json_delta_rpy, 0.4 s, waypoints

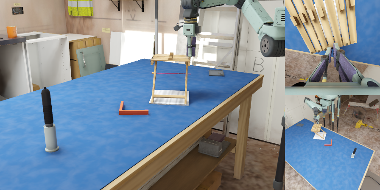R 592 149 227, -4 1 -100, 20 -98 -1, 5. Base. Camera -122 1554 529, 56 -77 -32, -81 -58 -1

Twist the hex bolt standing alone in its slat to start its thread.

{"arm": {"position": {"x": 1.0, "y": -0.7, "z": -2.3}, "rotation": {"roll": 0.0, "pitch": 0.0, "yaw": 0.3}, "grip": 0.17}, "base": {"forward": 0.1, "left": 0.1, "turn_left": 0.0}}
